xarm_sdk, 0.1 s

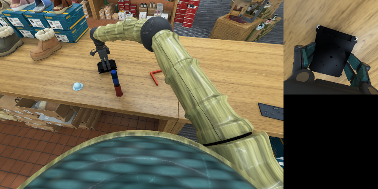R 841 322 49, 0 0 -100, 93 38 0, 90. Base. Camera 123 4 654, 59 3 -81, 6 -100 0
arm.set_servo_cartesian([840.6, 322.4, 49.0, 180.0, 0.1, 112.1])
arm.set_gripper_position(683)
base.move(0.0, 0.0, 0.0)

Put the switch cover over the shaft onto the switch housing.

arm.set_servo_cartesian([840.8, 322.4, 58.7, 180.1, 0.1, 112.1])
arm.set_gripper_position(528)
